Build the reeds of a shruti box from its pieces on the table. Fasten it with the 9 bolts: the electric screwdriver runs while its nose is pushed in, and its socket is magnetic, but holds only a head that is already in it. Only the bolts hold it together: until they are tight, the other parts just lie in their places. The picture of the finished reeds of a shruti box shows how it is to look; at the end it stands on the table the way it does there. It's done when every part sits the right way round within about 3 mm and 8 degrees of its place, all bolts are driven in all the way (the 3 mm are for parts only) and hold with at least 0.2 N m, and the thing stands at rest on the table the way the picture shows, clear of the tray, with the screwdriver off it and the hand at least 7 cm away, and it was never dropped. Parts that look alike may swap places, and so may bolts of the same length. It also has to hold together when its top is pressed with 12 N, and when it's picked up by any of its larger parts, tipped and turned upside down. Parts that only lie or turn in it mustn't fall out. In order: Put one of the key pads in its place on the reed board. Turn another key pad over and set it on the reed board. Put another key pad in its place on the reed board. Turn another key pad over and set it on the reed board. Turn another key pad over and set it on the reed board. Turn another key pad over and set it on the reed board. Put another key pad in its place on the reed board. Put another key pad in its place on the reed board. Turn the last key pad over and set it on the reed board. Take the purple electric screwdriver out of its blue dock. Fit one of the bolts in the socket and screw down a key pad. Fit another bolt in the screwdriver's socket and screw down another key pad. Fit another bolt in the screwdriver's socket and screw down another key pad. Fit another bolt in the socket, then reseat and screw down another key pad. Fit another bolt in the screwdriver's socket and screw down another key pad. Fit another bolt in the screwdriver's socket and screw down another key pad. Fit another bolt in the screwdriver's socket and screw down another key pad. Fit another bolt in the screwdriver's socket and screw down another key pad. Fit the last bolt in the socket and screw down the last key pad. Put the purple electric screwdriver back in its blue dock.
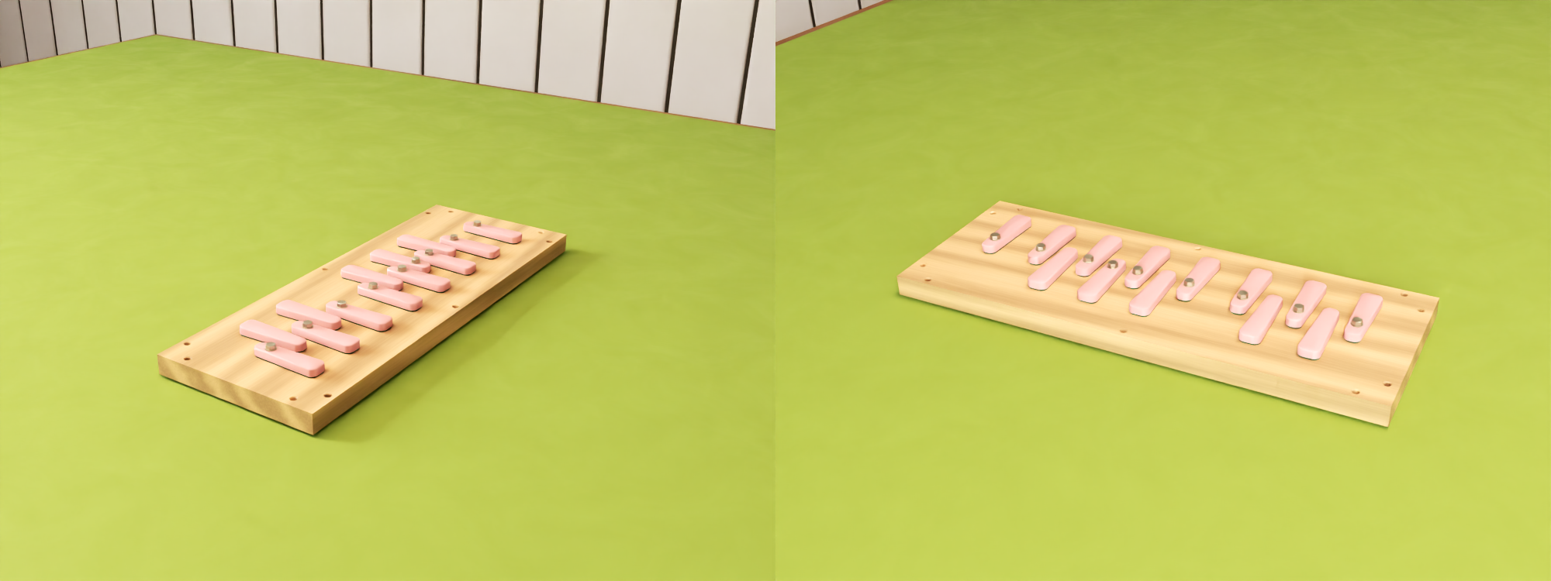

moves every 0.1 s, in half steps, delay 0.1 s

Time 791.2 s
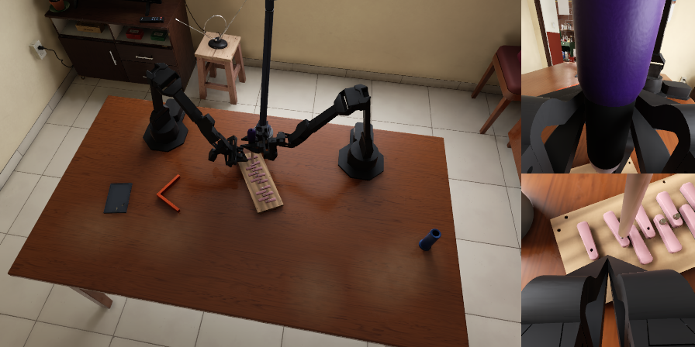C557 R486842492560580497502494400000 L482799488400496494493504600029

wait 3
L491472506
hold
L490472508
hold
hold
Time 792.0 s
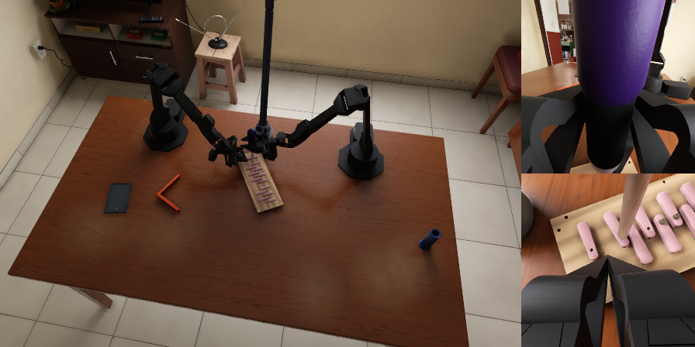C557 R486842492560580497502494400000 L481800488400497494493504600029

hold
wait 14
L494468505
hold
hold
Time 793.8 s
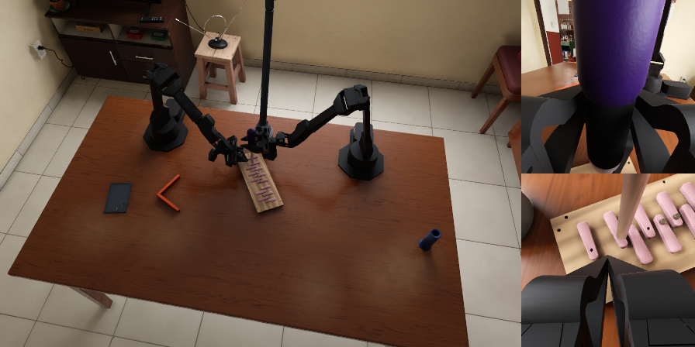C557 R486842492560580497502494400000 L481800489400497494493504600029

hold
L495472507
L500478507
L503480507
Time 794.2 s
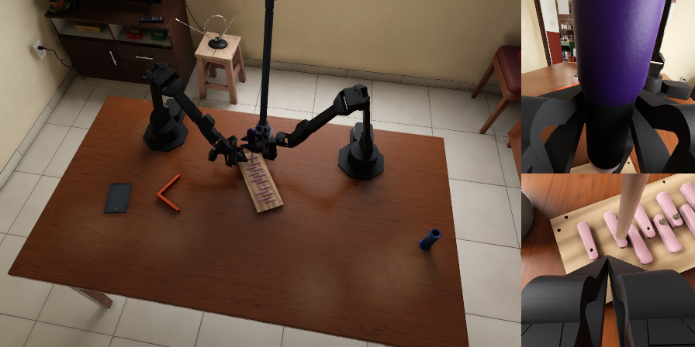C557 R486842492560580497502494400000 L481800489400496494493504600029

L504484505
L504484505
hold
hold
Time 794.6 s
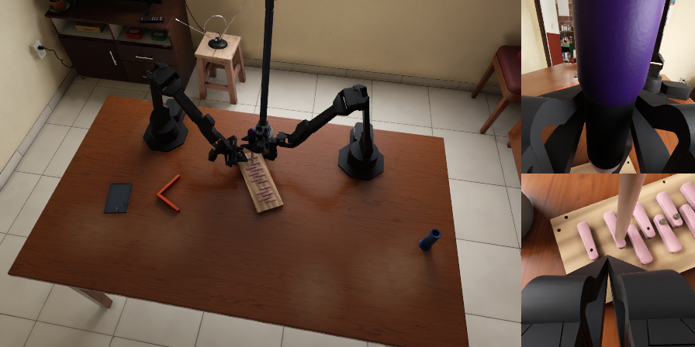C557 R486842492560580497502494400000 L482800489400495494493504600029

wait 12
L499484504
R498504506 L501490506499500502500
R498506506 L502498504
R497508508501498503500 L504510505499502497500
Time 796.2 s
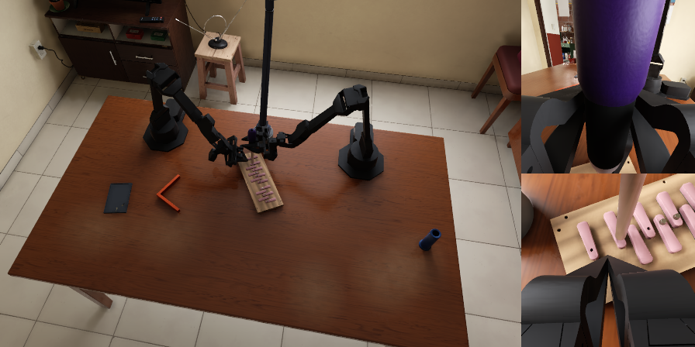C557 R486842492560580497503494400000 L482800489400495493493505600029

L504518505499502494500
R497510508 L504526505
L505528503500500493500
hold
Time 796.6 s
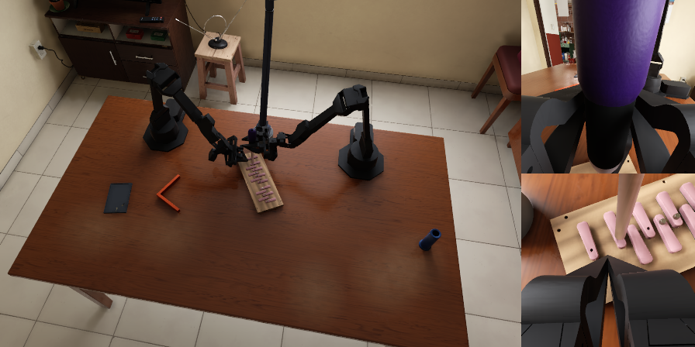C557 R486842492560580497502494400000 L482801489400495494494505600029

L503524502
hold
hold
hold
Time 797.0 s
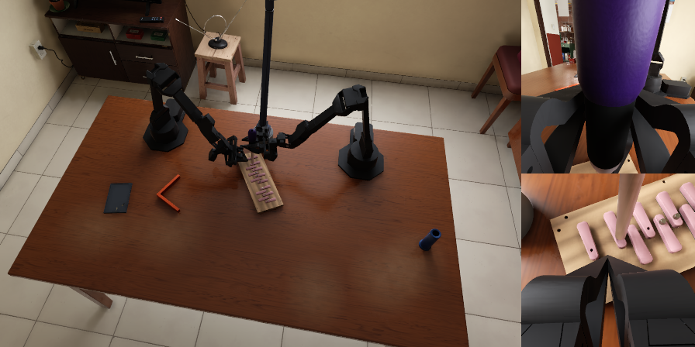C557 R486842492560580497502494400000 L482801489400495494493505600029

hold
L503524502
hold
hold
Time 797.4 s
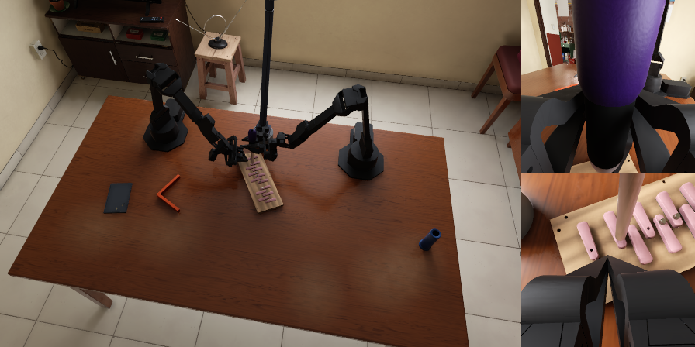C557 R486842492560580497502494400000 L482801489400495494493505600029

hold
L503524502
hold
hold
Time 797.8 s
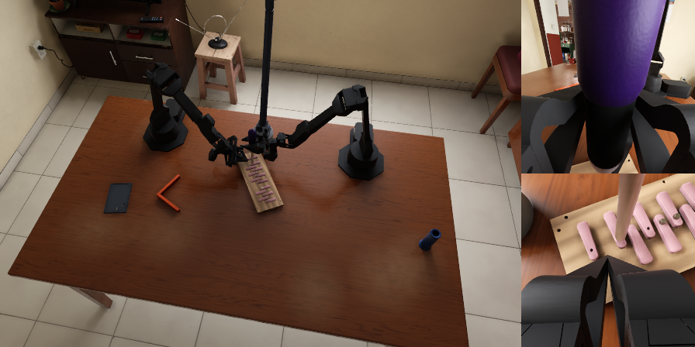C557 R486842492560580497502494400000 L482802489400495494493505600029

L503524502
hold
hold
hold
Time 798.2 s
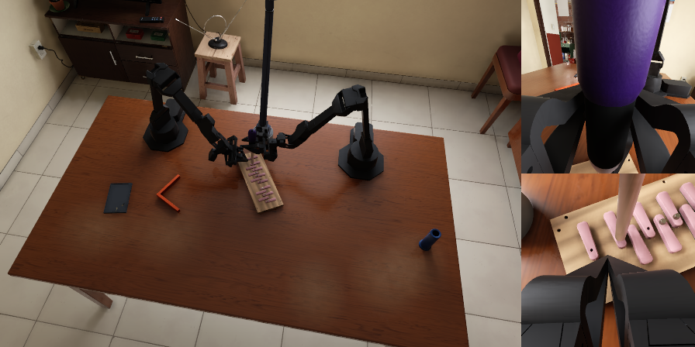C557 R486842492560580497502494400000 L482802489400495494493505600029

L503524502
hold
hold
L504524501
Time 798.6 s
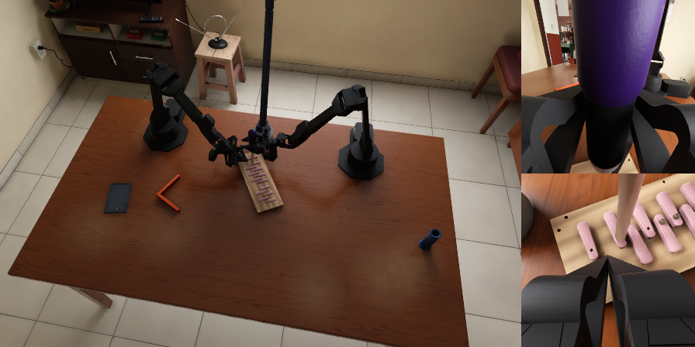C557 R486842492560580497502494400000 L482802489400495494493505600029

hold
hold
L504524501
hold
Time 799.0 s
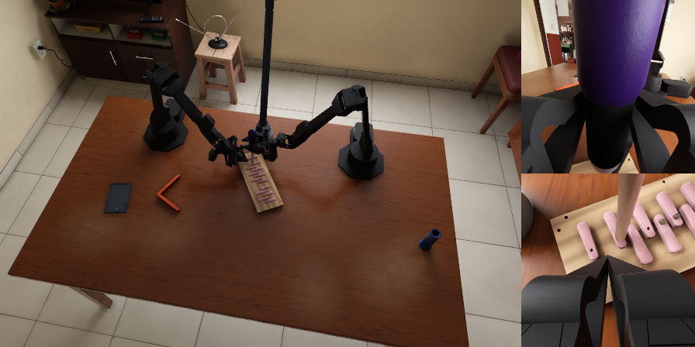C557 R486842492560580497502494400000 L482802489400495494494505600029

hold
L503524502
hold
hold
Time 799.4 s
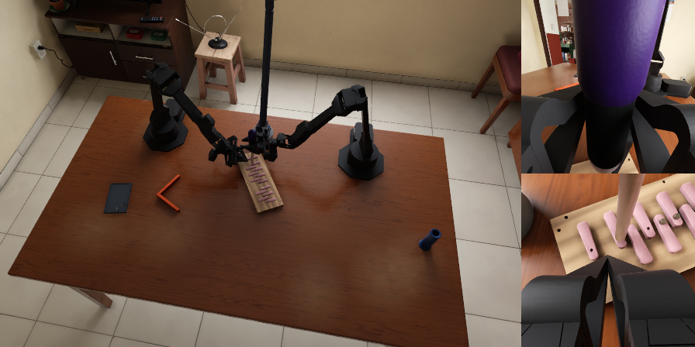C557 R486842492560580497502494400000 L482802489400495494494505600029

hold
L505524503
hold
hold
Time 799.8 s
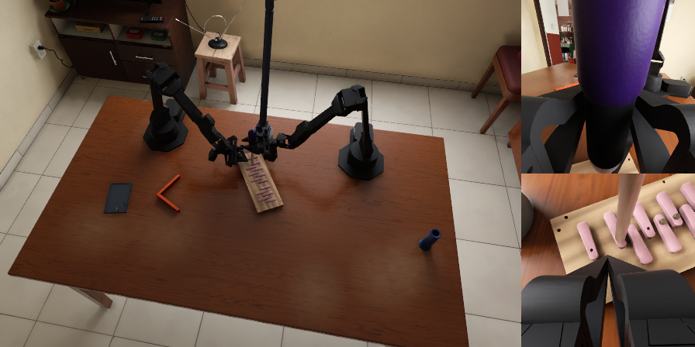C557 R486842492560580497502494400000 L482802489400495494493505600029

hold
L503524502
hold
hold
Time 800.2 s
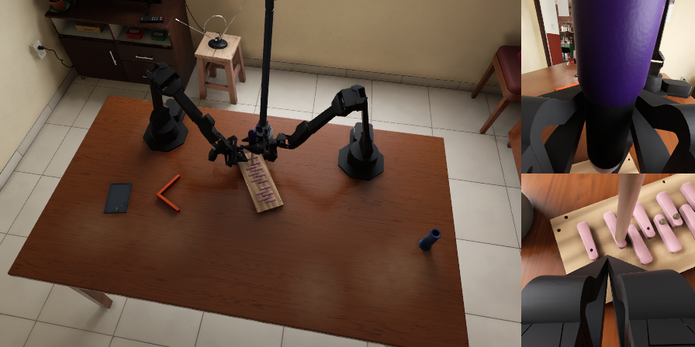C557 R486842492560580497502494400000 L482803489400495494493505600029

L503524502
hold
hold
hold
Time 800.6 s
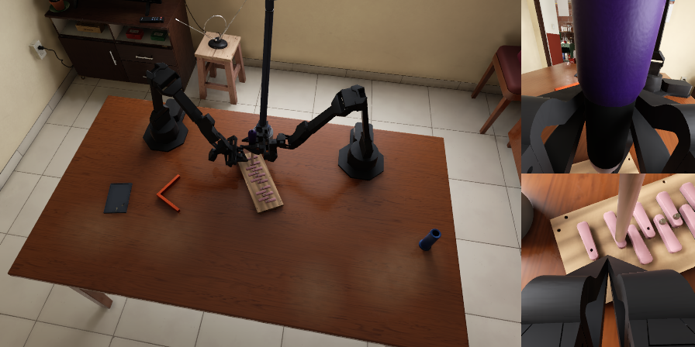C557 R486842492560580497502494400000 L482803489400495494493505600029

hold
hold
hold
hold
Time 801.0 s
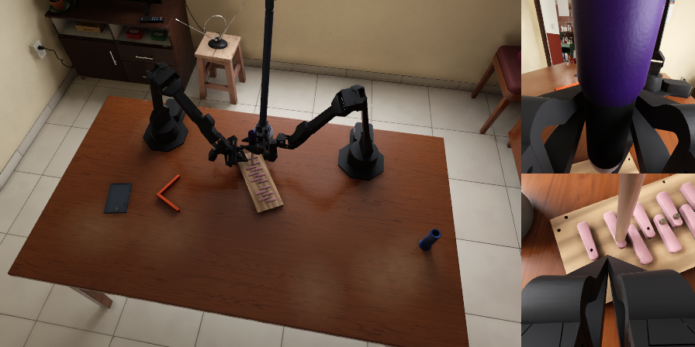C557 R486842492560580497502494400000 L482803489400495494493505600029

L503512502
L499474502499500504500
L496436499499500512500
L495420497500500514500
L495410494
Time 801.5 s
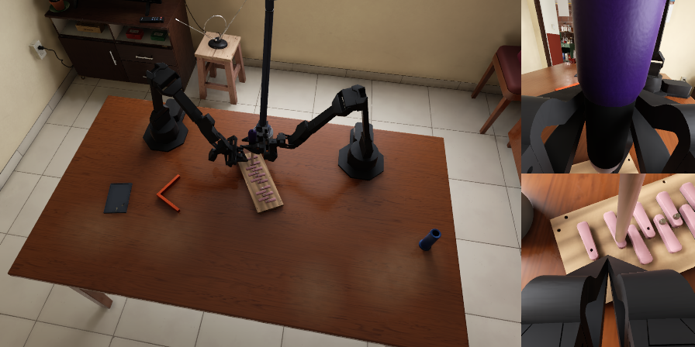C557 R486842492560580497502494400000 L482802489400495494493505600029

L496390492
L496380492501500516500
L497390493501500513500
L499402494
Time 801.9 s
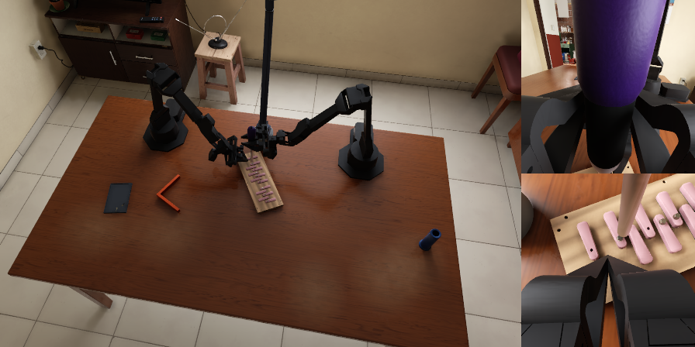C557 R486842492560580497502494400000 L481795489400495494494505600029

L501416496
L501424496
hold
hold
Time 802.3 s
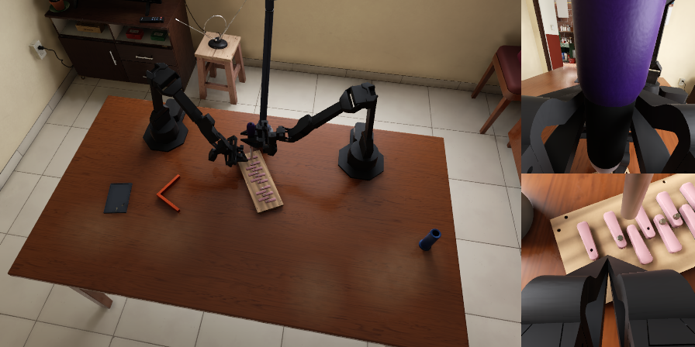C557 R486842492560580497502494400000 L481790489400496494494505600029

hold
hold
hold
hold
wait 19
